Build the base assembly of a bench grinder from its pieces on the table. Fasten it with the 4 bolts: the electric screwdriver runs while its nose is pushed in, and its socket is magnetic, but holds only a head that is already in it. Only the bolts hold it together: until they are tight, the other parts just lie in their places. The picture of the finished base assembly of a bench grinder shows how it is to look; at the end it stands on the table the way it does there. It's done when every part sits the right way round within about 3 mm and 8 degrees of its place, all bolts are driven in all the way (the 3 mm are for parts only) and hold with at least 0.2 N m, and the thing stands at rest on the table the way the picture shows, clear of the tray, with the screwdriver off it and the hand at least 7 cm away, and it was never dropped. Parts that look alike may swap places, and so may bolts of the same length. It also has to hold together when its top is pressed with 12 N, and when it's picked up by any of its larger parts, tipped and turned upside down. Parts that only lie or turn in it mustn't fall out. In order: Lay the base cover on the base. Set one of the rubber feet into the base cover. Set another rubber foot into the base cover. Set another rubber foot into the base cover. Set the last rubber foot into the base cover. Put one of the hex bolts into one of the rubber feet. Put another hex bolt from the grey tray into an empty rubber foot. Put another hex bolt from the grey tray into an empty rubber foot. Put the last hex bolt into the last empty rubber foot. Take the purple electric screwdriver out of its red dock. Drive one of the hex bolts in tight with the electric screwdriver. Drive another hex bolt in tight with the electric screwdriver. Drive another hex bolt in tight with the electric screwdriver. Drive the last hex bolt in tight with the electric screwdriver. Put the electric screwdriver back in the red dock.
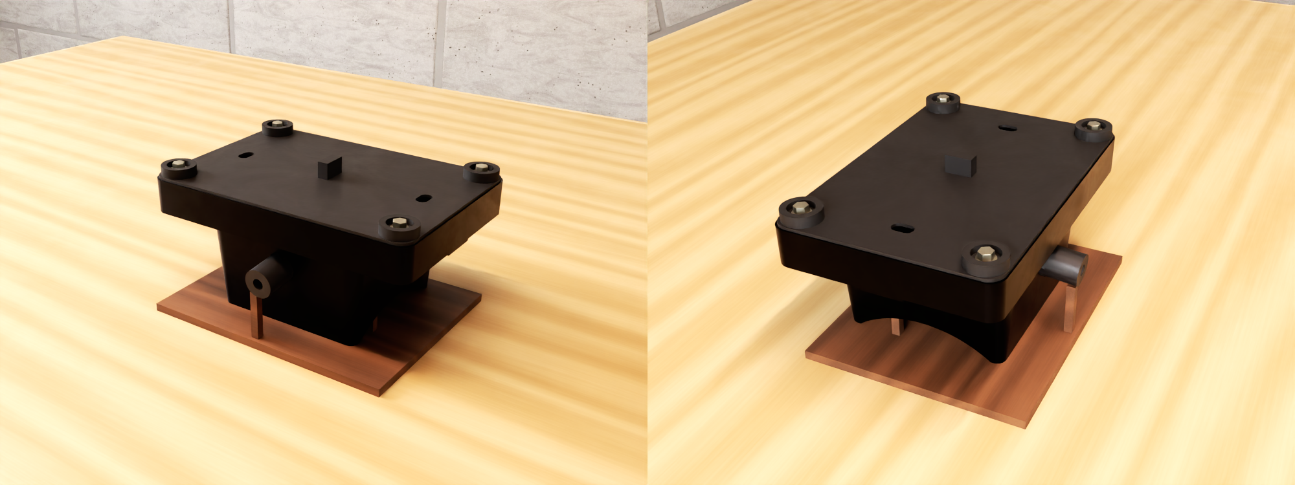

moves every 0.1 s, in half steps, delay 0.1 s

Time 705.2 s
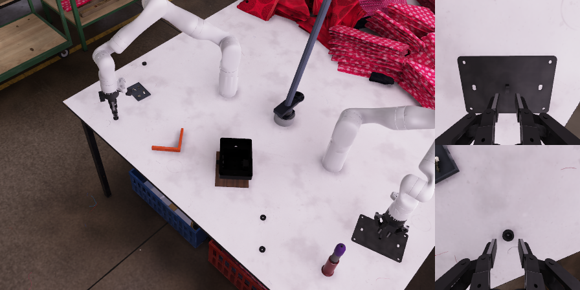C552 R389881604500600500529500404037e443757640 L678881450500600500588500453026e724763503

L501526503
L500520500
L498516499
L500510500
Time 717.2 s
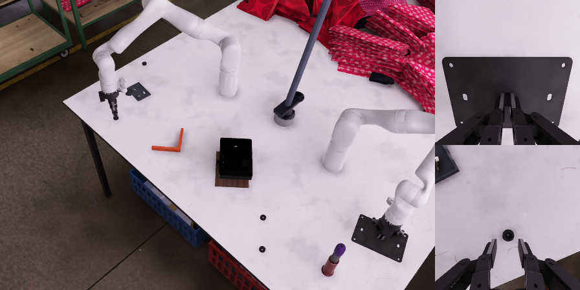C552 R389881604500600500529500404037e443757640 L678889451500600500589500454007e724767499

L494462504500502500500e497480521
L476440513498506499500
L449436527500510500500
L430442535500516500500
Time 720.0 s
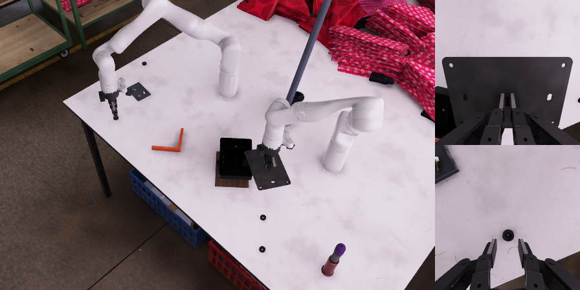C552 R389881604500600500529500404037e443757640 L561855512501600499524499403007e622741477

L402494550500520500500
L400494551499520502500
L403494549499518502500
L409494545501518503500
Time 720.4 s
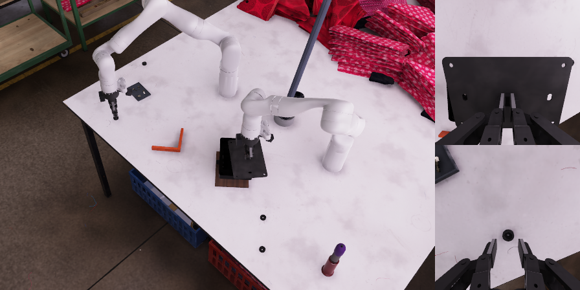C552 R389881604500600500529500404037e443757640 L541855523501600499510499400007e600748480

L426500538501516503500
L456514523499512502500
L481520511499508502500
L496514500
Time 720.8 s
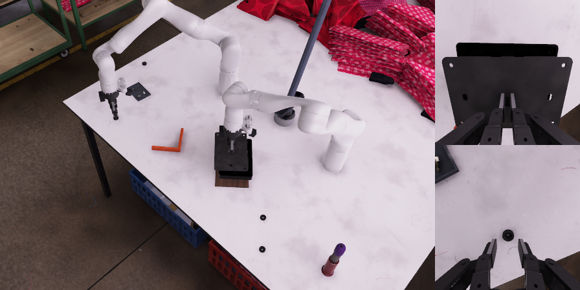C552 R389881604500600500529500404037e443757640 L526855531501600500498500400007e585754486

hold
hold
hold
hold
hold
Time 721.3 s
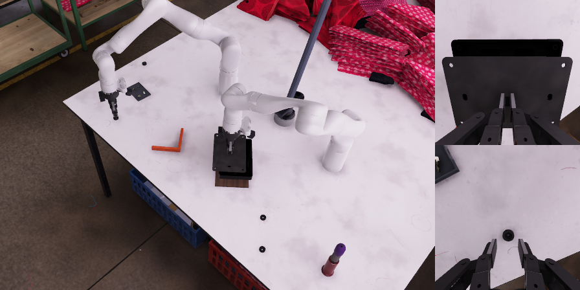C552 R389881604500600500529500404037e443757640 L525858531500600500497500400007e585755485

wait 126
L504500500
L515506501
L525512499
L532514498
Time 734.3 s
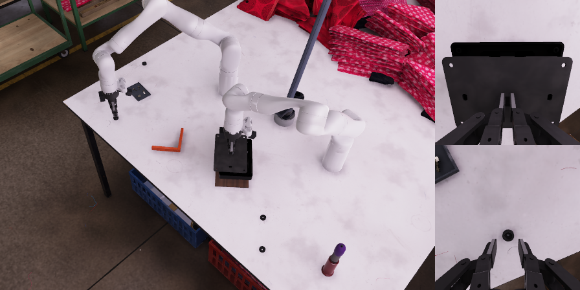C552 R389881604500600500529500404037e443757640 L527859531500600500497500400007e585755485

L530514497501498498500
L521514499
L508512502
L504510502
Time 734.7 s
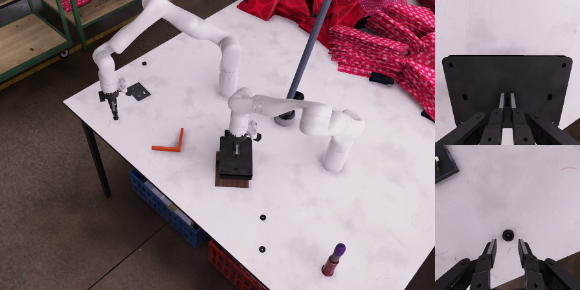C552 R389881604500600500529500404037e443757640 L532862531500600500497500400007e588754483

L502508501
L500506500
hold
hold
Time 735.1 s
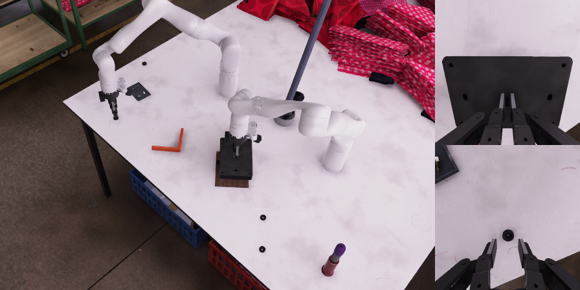C552 R389881604500600500529500404037e443757640 L533864531501600500497500400007e587755483

hold
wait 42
L500496500
L500494500
L498494499
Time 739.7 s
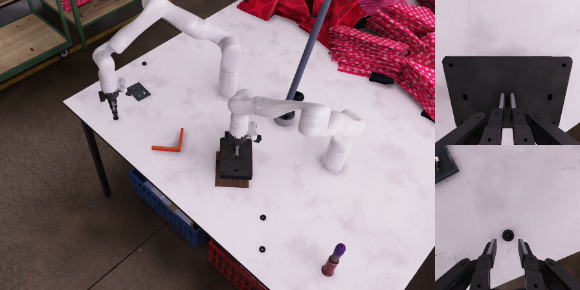C552 R389881604500600500529500404037e443757640 L533864531501600500497500400007e587755483

hold
L500498500
L502500501
hold
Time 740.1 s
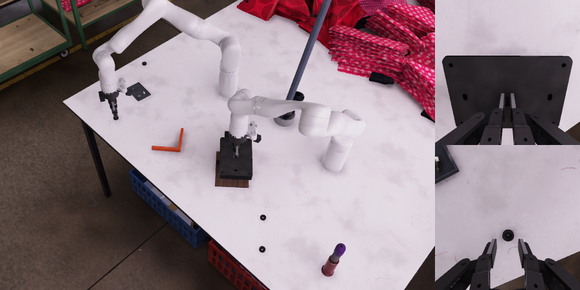C552 R389881604500600500529500404037e443757640 L533864531501600500497500400007e587755483

L500500500
hold
hold
hold
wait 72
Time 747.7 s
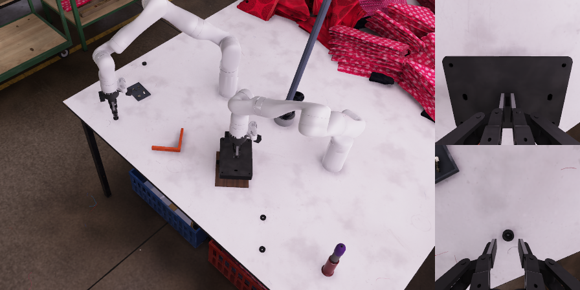C552 R389881604500600500529500404037e443757640 L533864531501600500497500400007e587755483

hold
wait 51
R501506498 L500500500500502500516
R499520497
R499530497 L500494500500500500500
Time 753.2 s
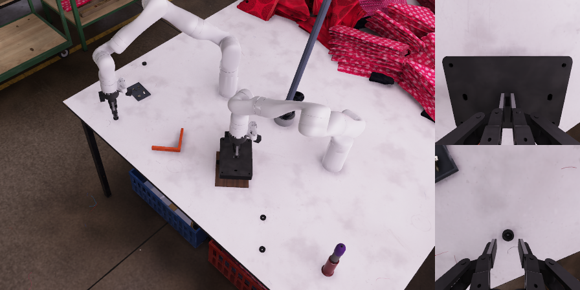C552 R389882603500600500529500404037e443758640 L533864531501600500497500400011e587755483

R498530499 L501480498
R498520499 L507464486500496500500
R500518500 L516456468500492500500
R502514501 L526454446500488500503
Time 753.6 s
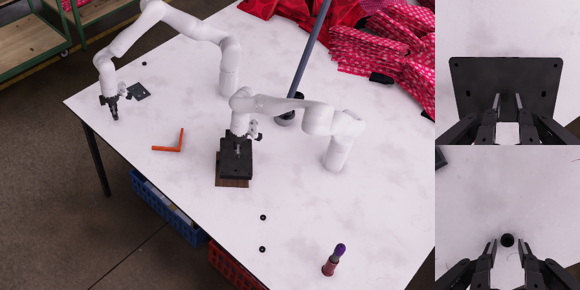C552 R388887603500600500529500404037e441761639 L534859529501600500499500400024e589753483

R500508500 L534458430500486500500
R500502500499500502482 L540468417500482500500
R500502500 L542484414500480500500e573492464
L540504413500480500504
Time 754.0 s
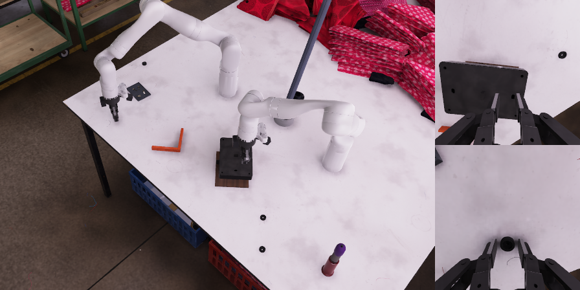C552 R389889603500600500529500404029e440762639 L541851514500600500510500400027e603747478

L540526413501480498500
L538540416501480498500
R500498500500500500493 L538548421500482500500
L539552423499482502503
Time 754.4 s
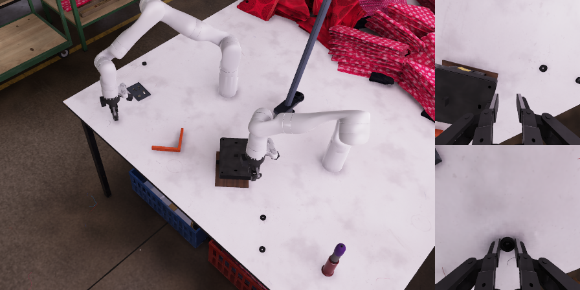C552 R388889603499600499529500404024e440761639 L549857497500600500524500403031e615749471

L539554423499482502500
R500500500500500500504 L539554423500482500500
L538552423500482500500
L533554432500482500503
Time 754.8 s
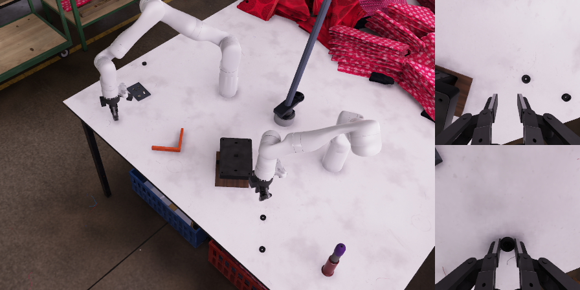C552 R388889603499600499529500404024e440761639 L556868481500600500536500407034e624753464

L526554446497484501500
L516550468497488501500
L507540486499490502500
L502526496
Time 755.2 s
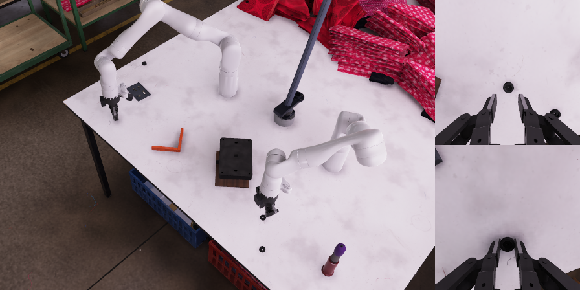C552 R388889603499600499529500404024e440761639 L561879471500600500546500411037e628758459

hold
L498500499498500499500
hold
hold
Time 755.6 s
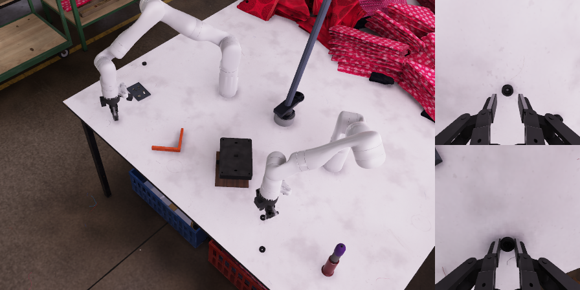C552 R388889603499600499529500404024e440761639 L561881471500600500547500412037e627760458

L500500500
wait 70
R500496500
R501482498
R509464495
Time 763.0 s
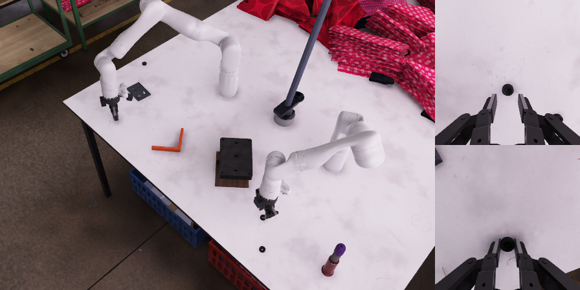C552 R389889603500600499529500404024e440761639 L561881471500600499547500412037e626759458

R533452487
R560454478
R580462468
R591468464
